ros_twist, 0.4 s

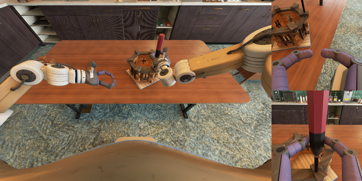R 606 -139 306, 99 1 -13, 0 -100 -3, 23, tips 0 -20 146, 0 20 146. L 422 113 268, 36 -79 -50, -91 -41 0, 15, tips 0 16 130, 0 -15 130. Base. Head 0 55. Camera 91 1 638, 57 0 -82, 0 -100 0

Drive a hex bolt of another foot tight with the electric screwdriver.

right_twist: {linear: {x: -0.001, y: 0.000, z: -0.006}, angular: {x: 0.00, y: 0.00, z: 0.00}}
right_gripper: {position: 0.008}
right_thumb: {thumb_x: 0.000, thumb_y: 0.000, thumb_z: 0.000}
right_index: {index_x: 0.000, index_y: 0.000, index_z: 0.000}
left_twist: {linear: {x: 0.000, y: 0.000, z: 0.000}, angular: {x: 0.00, y: 0.00, z: 0.00}}
left_gripper: {position: 0.015}
left_thumb: {thumb_x: 0.000, thumb_y: 0.000, thumb_z: 0.000}
left_index: {index_x: 0.000, index_y: 0.000, index_z: 0.000}
cmd_vel: {linear: {x: 0.000, y: 0.000}, angular: {z: 0.000}}
head: {pan: 0.00, tilt: 0.00}
